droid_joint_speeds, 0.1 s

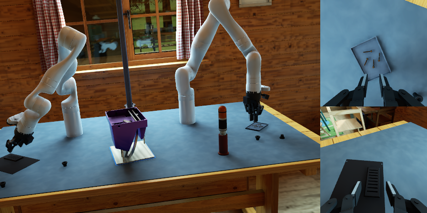R joints 22 51 43 116 12 41 -118, 340 -554 72, -41 -57 -72, -84 54 5, 54. L joints -45 32 14 118 -14 31 141, 279 643 64, 0 0 -100, 95 30 0, 26. Camera 1786 22 599, -96 8 -27, 11 99 -8

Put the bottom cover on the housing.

[0.06, 0.12, 0.08, 0.00, -0.05, -0.03, -0.17, 0.36, 0.00, 0.00, 0.00, 0.00, 0.00, 0.00, 0.00, 0.69]
